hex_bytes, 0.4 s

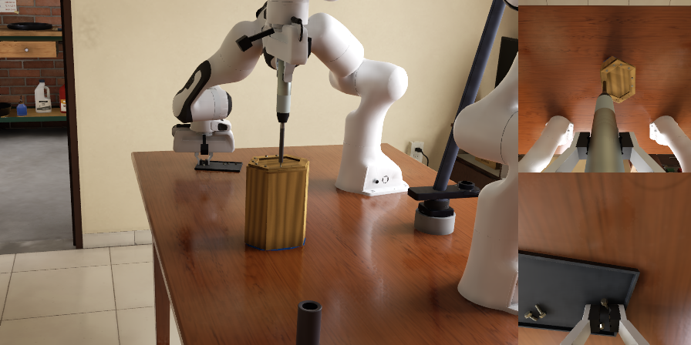R -164 609 2110, 0 100 0, -100 0 -10, 10. L 62 215 1446, -1 100 0, -25 0 97, 31. Camera 626, 1 29 96, 100 -3 0

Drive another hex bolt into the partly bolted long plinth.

800800800800800800E0780C803817800800800BB1
